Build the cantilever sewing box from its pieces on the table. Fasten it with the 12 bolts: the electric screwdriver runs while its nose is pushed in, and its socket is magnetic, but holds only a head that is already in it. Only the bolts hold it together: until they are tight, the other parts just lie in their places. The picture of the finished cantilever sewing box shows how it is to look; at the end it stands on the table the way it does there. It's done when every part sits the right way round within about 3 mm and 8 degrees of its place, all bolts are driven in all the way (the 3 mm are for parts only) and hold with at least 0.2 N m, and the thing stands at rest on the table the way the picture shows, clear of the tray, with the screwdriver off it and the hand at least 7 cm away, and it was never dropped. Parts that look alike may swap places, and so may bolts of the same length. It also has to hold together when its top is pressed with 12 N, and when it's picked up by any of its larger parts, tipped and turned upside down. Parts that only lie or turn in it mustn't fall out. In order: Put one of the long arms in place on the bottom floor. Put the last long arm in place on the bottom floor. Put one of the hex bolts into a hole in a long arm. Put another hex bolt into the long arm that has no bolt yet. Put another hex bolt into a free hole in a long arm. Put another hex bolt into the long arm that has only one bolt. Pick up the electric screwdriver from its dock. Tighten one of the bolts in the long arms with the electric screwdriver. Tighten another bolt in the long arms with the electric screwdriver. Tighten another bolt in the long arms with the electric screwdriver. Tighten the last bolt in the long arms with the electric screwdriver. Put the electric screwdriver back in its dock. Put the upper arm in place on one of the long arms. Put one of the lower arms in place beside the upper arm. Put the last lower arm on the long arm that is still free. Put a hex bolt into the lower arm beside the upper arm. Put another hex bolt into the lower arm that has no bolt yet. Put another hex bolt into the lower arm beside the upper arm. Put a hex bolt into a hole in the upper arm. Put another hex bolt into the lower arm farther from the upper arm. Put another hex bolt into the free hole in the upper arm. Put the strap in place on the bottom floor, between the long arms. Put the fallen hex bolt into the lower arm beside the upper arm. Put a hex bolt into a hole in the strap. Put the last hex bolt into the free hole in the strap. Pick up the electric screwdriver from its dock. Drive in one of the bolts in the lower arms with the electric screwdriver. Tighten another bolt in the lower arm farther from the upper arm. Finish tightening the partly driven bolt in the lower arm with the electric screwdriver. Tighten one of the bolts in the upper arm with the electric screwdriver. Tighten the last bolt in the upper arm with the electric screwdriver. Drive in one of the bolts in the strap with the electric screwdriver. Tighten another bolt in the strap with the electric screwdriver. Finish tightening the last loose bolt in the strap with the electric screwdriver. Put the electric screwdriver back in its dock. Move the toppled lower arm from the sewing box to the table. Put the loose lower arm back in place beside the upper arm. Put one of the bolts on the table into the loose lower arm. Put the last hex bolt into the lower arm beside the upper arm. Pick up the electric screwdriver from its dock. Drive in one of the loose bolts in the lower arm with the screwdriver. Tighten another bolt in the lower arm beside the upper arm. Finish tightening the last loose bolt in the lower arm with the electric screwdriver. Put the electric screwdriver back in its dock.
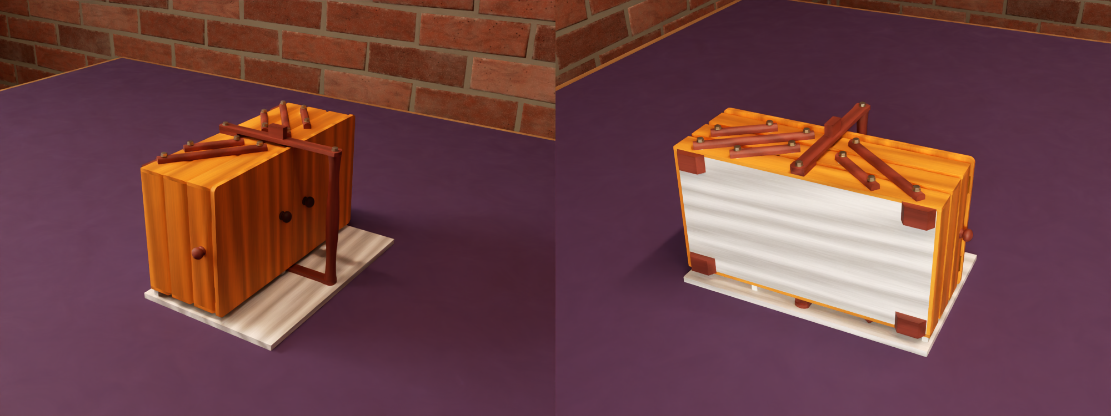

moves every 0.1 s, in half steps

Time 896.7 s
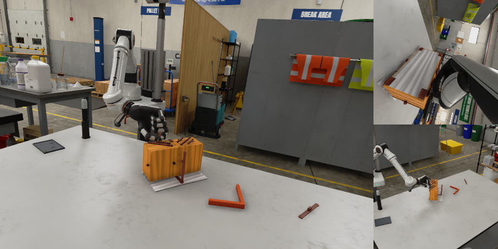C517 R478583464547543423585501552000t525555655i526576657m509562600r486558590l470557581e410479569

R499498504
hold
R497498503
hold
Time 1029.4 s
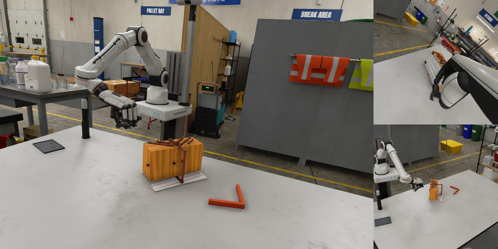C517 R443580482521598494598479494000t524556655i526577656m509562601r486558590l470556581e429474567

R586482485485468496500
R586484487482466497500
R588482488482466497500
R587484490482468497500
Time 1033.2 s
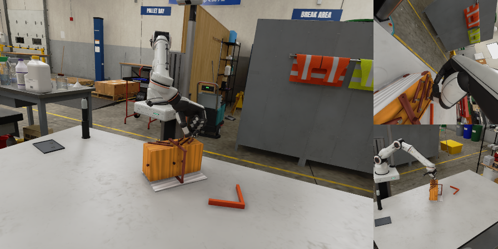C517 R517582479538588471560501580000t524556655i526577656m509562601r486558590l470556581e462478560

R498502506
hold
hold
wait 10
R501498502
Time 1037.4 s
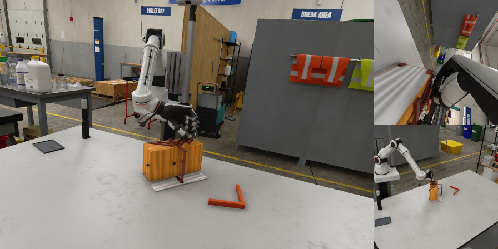C517 R516582480568552449560500580000t524556655i526577656m509562601r486557590l470556581e453476561

R497498505494500492500
R496500507489500487500
R498502506491500487500
R499502502496500493500
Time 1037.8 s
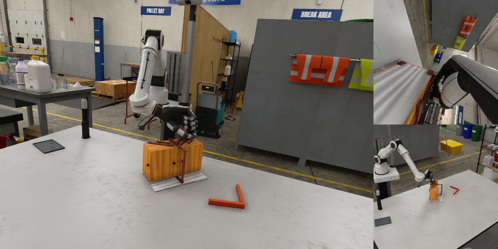C517 R516582480572544446560500580000t524556655i526577656m509562601r486557590l470556581e452477560

hold
hold
R499498502
hold
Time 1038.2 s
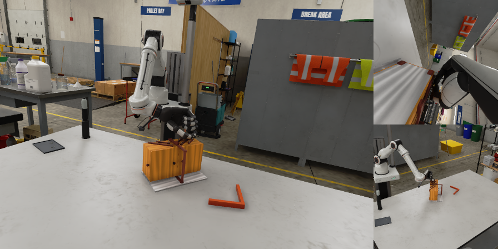C517 R516582480572543446560500580000t524556655i526577656m509562601r486557590l470556581e452477559

hold
hold
R499494502
R499490502
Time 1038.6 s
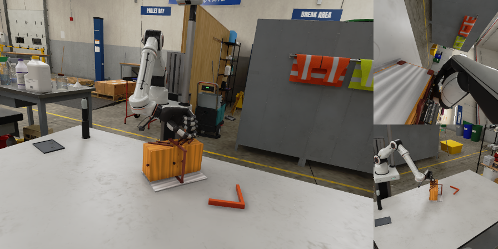C517 R516582480572543446560500580000t524556655i526577656m509562601r486557590l470556581e452477560

R499488502
R499488502
R499488502
R501490502
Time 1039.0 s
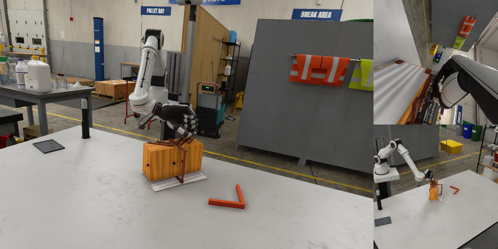C517 R516580480572543446560500580000t524556655i526577656m509562601r486557590l470556581e452476560

R501490502508500510500
R502488501515500520500
R504486499518500525500
R504490499520500528500
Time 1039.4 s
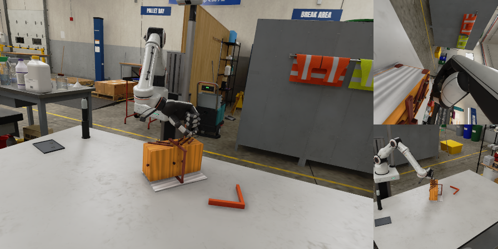C517 R516579480566557451560500580000t524556655i526577656m509562601r486557590l470556581e454474563

R502490499520500528500
R504488499518500527500
R504490499518500527500
R504490499518500525500
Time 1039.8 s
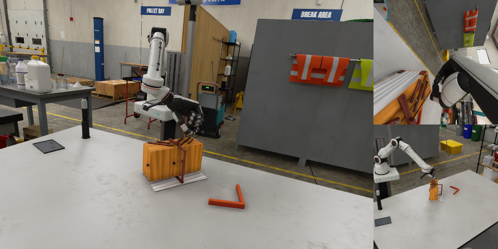C517 R517578479551578462559500581000t524556655i526577656m509562601r486557590l470556581e458473563

R502492499520500526500
R504492499520500526500
R504494499518502525500
R504494499518500525500
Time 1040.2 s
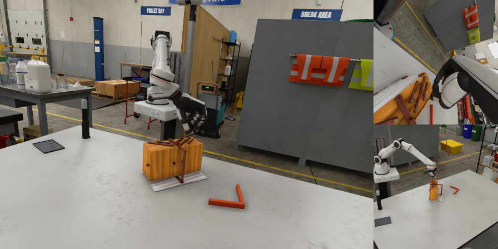C517 R517578479534591475559500580000t524556655i526577656m509562601r486557590l470556581e463477560

R504494499518500525500
R506494500516500525500
R504496501511500515500
hold
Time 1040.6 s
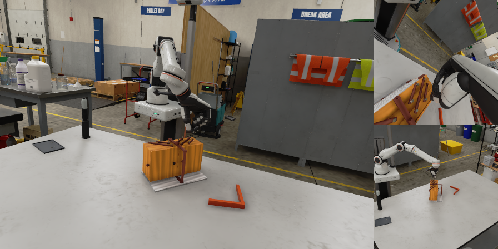C517 R517577479520597485559500581000t524556655i526577656m509562601r486557590l470556581e468485556

hold
hold
hold
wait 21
R497496503
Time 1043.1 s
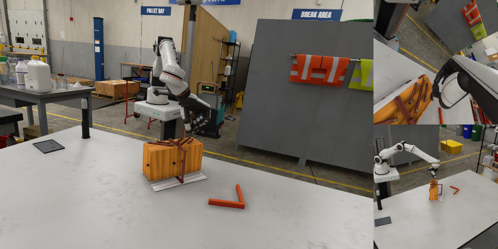C517 R517577479521597485559500581000t524556655i526577656m509562601r486557590l470556581e467485556

R487490503502506501500
R473482501504514501500
R459482500508520502500
R447488499510524503500
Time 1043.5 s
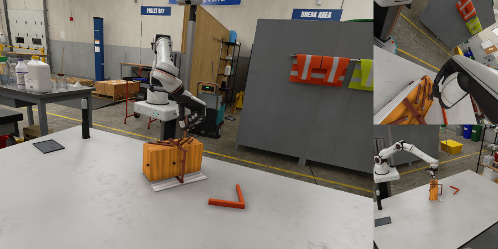C517 R510575479518598487568497573000t524556655i526577656m509562601r486557590l470556581e464482557

R433492497510530501500
R424494497512534501500
R421498500512534501500
R423500503512534503500
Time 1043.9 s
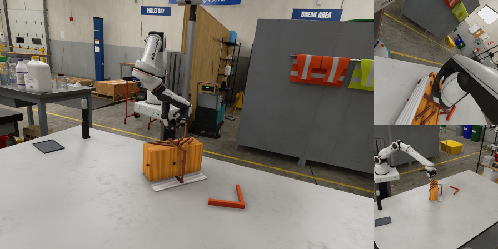C517 R493574478514599492585492553000t524556655i526577656m509562601r486557590l470556581e456479558

R422502505512534503500
R420506506512534503500
R417508510512534503500
R416510511511534505500
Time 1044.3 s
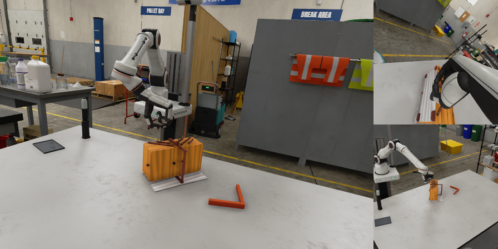C517 R478576479511599497595490531000t524556655i526577656m509562601r486557590l470556581e447476561

R415512511511534505500
R415512511512534503500
R412516512512534503500
R414518513509534504500
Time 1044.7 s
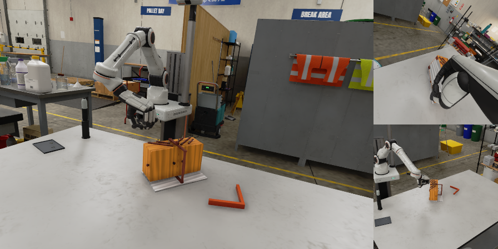C517 R456580482509599505600490500000t524556655i526577656m509562601r486557590l470556581e438474563

R414520515509534504500
R414520515509534504500
R411520516509534504500
R413520519509534504500
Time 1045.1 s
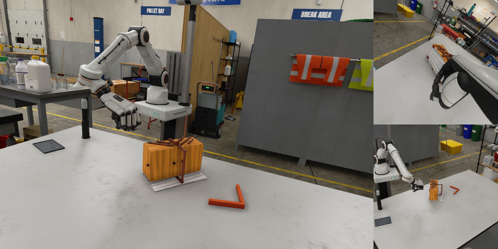C517 R439584484509599510597493477000t524556655i526577656m509562601r486557590l470556581e430474566

R411522518509534504500
R409526518507534504500
R409526518507534506500
R405526517507536506500
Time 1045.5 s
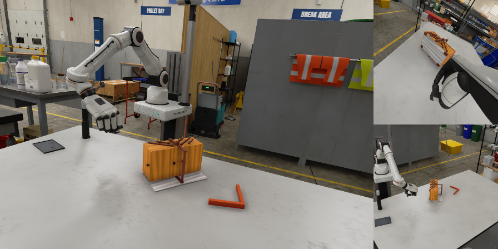C517 R417591489511598515586498448000t524556655i526577656m509562601r486557590l470556581e421475569

R403526514505536503500
R403528516505536503500
R403528516505536505500
R402528518503536505500
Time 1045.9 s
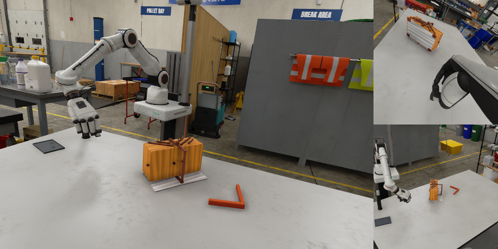C517 R395598492514598516568502426000t524556655i526577656m509562601r486557590l470556581e412478572

R402526518501536504500
R402526518501536502500
R404526519501536502500
R404526519501536502500
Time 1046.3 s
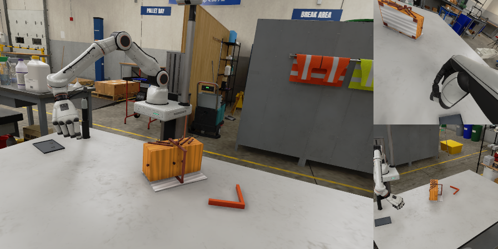C517 R374604496518597513544504410000t524556655i526577656m509562601r486557590l470556581e403482576

R406526521501536502500
R410526522499536502500
R410526522497536503500
R410524522498536501500
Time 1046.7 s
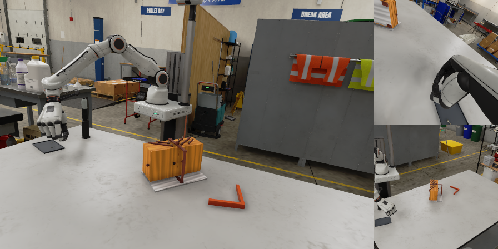C517 R356609499521597508521504402000t524556655i526577656m509562601r486557590l470556581e394487580

R416524522498534501500
R422524521498532501500
R434522522498526501500
R446520519498522501500
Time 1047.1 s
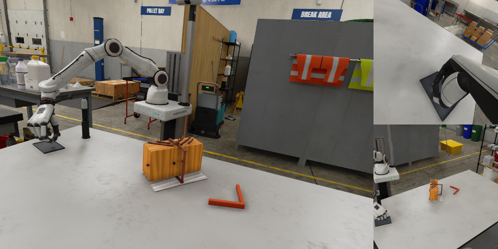C517 R338615504524597502497503400000t524556655i526577656m509562601r486557590l470556581e388492584

R462522513498516501500
R480522507498510501500
R491514502499504502500
hold
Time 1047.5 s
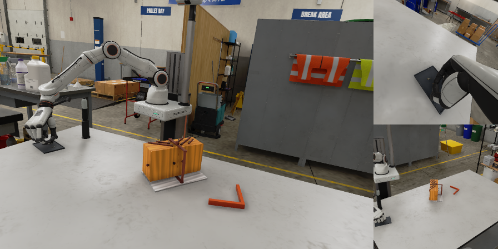C517 R332620506524597499489502401000t524556655i526577656m509562601r486557590l470556581e385495585

hold
hold
hold
hold
R502502501
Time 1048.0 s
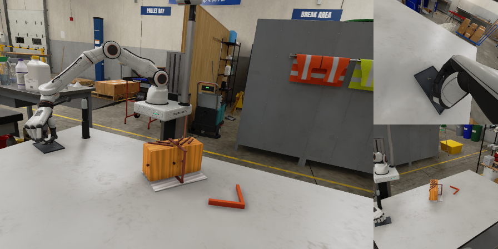C517 R332619506524597499489502401000t524556655i526577656m509562601r486557590l470556581e385495585

R502504501
R504506501
R504504499
R504506499
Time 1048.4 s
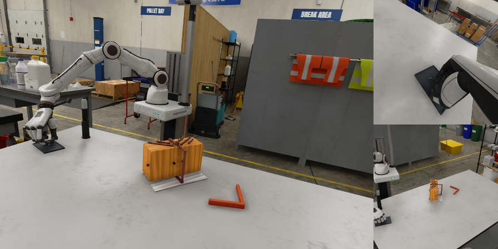C517 R333621506524597499489502401000t524556655i526577656m509562601r486557590l470556581e385496585

R502504501
hold
R499498502
hold
hold
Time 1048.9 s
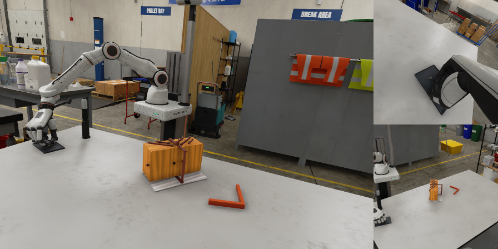C517 R333622506524597499489502401000t524556655i526577656m509562601r486557590l470556581e384497585

R502498501
Ri500499500
Rt500501500
Rt500499500i500501500
Rt500498500i500502500
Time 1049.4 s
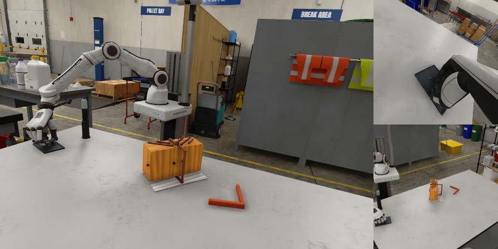C517 R333622506524597499489502401000t524556655i526577657m509562601r486557590l470556581e384497585

Rt500497500i500503500
Rm500500501r500500501l500500501
Rt500498500i499502500m500500503r500500502l500499502
Rm500500504r500500503l500499503
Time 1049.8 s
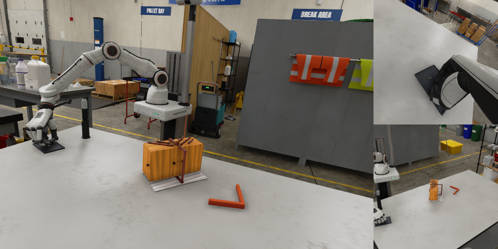C517 R333622506524597499489502401000t524553655i526580657m509562602r486557591l470556582e384497585

hold
R502494501r500500502
R500488500m500500501
R493486502
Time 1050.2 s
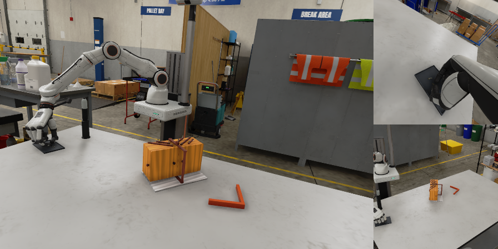C517 R333621505524597499489502401000t524552655i526581657m509562605r486557593l470555584e385496585

R484486504
R480490505
R481494503
R487496501
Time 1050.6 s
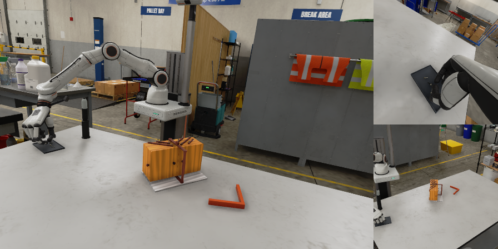C517 R329619506524597499489502401000t524552655i526581657m509562605r486557593l470555584e383498585

R498498501
hold
hold
hold
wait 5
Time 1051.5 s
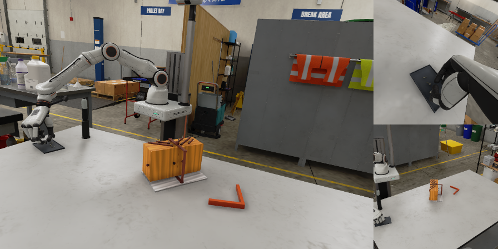C517 R328619506524597499489502401000t524552655i526581657m509562605r486557593l470555584e383498585

hold
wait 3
R506498500502506499500
R513500499507516498500
R517500498511524499500
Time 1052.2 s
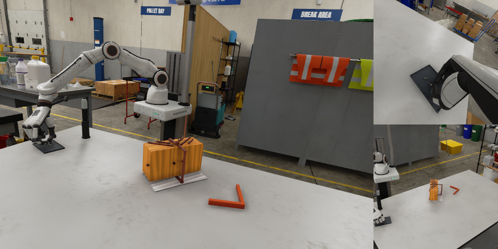C517 R329619506525597500483504402000t524552655i526581657m509562605r486557593l470555584e384496585

R517500496513526499500
R515504498511520499500
R511510499506514500500
R506512500504508499500
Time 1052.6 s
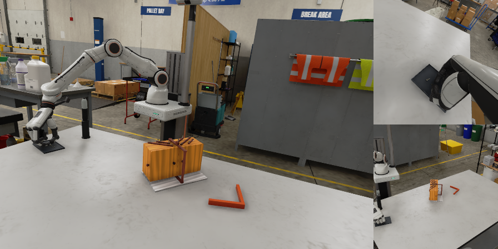C517 R332621505527596503468512406000t524552655i526581657m509562605r486557593l470555584e388492584

R504508499
R502504501
hold
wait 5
R503498503
